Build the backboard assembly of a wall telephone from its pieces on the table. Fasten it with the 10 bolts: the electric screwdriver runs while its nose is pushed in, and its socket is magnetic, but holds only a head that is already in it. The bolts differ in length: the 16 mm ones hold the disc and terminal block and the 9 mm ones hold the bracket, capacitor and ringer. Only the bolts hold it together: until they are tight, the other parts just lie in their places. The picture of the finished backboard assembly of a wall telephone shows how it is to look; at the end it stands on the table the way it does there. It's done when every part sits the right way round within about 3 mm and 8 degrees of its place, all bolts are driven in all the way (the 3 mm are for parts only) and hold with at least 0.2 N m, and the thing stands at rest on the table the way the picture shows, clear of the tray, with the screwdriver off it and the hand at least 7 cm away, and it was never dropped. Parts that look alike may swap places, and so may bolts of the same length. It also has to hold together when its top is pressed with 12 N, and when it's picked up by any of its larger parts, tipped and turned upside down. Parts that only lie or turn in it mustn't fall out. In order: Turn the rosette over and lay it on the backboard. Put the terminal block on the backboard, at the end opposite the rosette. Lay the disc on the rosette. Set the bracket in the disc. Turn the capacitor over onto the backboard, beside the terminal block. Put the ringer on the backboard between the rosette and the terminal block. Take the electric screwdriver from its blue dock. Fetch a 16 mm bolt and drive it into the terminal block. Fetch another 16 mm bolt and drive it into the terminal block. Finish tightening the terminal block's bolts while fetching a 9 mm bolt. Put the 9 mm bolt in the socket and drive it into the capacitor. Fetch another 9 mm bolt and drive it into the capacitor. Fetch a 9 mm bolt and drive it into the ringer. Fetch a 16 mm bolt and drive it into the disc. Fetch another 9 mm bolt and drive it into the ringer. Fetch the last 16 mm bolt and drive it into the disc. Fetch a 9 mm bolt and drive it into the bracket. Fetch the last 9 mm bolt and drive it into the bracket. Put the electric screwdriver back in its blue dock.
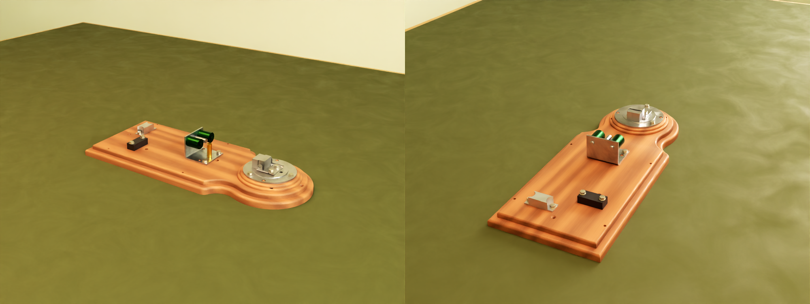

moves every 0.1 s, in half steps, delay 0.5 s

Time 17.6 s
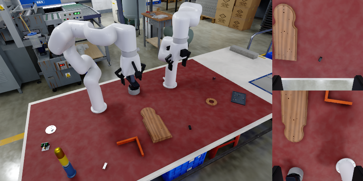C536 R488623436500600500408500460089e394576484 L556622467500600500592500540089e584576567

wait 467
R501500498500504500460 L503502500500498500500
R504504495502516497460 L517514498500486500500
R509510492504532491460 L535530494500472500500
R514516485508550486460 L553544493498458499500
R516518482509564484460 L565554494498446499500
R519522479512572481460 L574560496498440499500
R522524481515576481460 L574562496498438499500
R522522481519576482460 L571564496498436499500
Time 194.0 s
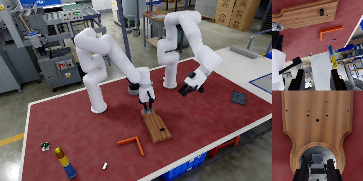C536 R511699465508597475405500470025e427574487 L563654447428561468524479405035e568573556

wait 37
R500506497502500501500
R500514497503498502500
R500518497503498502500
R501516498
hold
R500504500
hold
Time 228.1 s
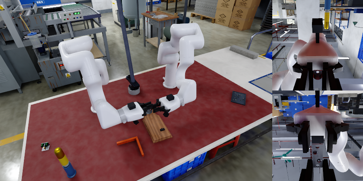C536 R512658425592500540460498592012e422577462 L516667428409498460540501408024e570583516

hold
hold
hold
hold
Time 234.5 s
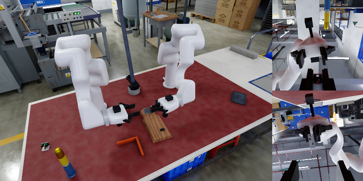C536 R485661420591517539465480591053e417575469 L516667427409500460540497409011e572583517

R398526488515512539500 L500502490454518442500
R395524486514514541500 L498504489452522444500
R397524487514518541500 L498508489455526443500
R404520487512518540500 L503508487458528446500
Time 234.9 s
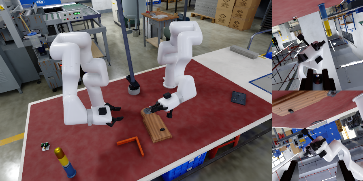C536 R462665418585538536481459589053e415574476 L516667425410519462528459413011e569579523

R398522485512520540500 L501510486458534446500
R401522488511520538500 L503516487461538445500
R401524488509524537500 L501518488464540448500
R403522486508524539500 L504516488465544451500
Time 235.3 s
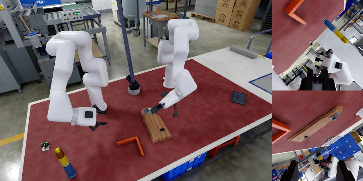C536 R441671415576557532505446584053e414573479 L516668423417543465490427433011e566578527

R404522490508526536500 L503518490468548450500
R404522490505528536500 L501522488470550450500
R402524490505528536500 L501526488475554453500
R401526488503528535500 L503528490477556455500
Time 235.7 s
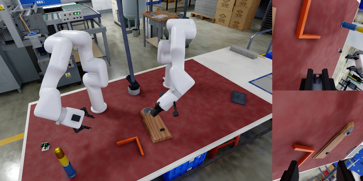C536 R419676413562574526534445576053e413573481 L517670420430565471445424466011e564578527

R398524488502530534500 L503530490481558455500
R396520491499530534500 L500530490484560458500
R396518491497530533500 L503534490489562459500
R398520488496532532500 L503536490490564460500
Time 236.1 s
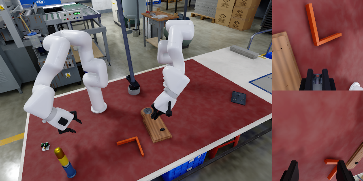C536 R398681410545587519562454563053e412573481 L517675417446582478416447509011e562579523

R398522485494532531500 L502538491495564464500
R399522484493532530500 L504540491499564464500
R408522488491530528500 L503542490503562467500
R422522491492526524500 L498542489503558472500
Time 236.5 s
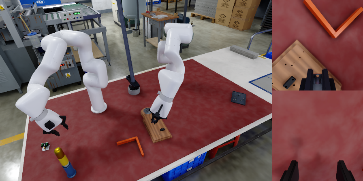C536 R375685409527596511584472546053e410573479 L518682415467594487418478554011e559583517

R456526492496514515500 L502540491502538481500e476528472
R479526494498506509500 L504540495501522488500
R496516495 L501534498502510494500
R500508497 L504528498501504498500
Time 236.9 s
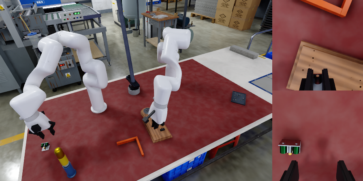C536 R353690406507600502597493524053e406574475 L518691412489599497451497587011e555590508

L500516500
hold
hold
hold
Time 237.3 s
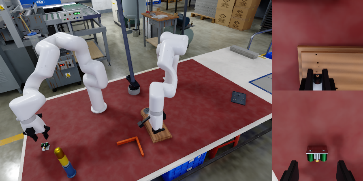C536 R347695405500600500598500518053e404575471 L518699411499600500469500595011e551595503

hold
hold
hold
hold
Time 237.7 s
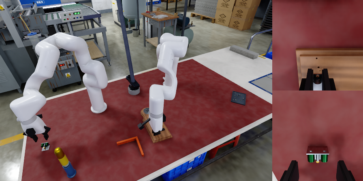C536 R347695405500600500598500518053e404575471 L518701411499600500470500595011e551596502

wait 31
L502506501498500499500
L502516501
L500520503497500500500
L500518503
hold
L502504501
hold
hold
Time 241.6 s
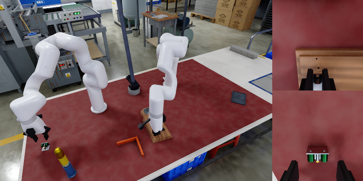C536 R347695405500600500598500518053e404575471 L519703411499600499470500595011e551596502

hold
hold
hold
hold
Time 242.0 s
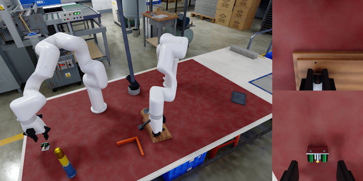C536 R347695405500600500598500518053e404575471 L519705412499600498470501595011e551596502

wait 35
L500504500502500501500
L500506500502500504500
L500506500
L500504500
L499504502
L500504500
hold
hold
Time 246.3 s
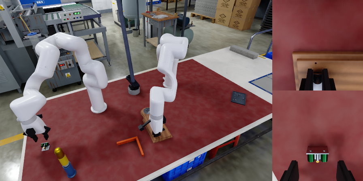C536 R347695405500600500598500518053e404575471 L519706412497600499470500595011e551597501

hold
hold
Le516500495
hold
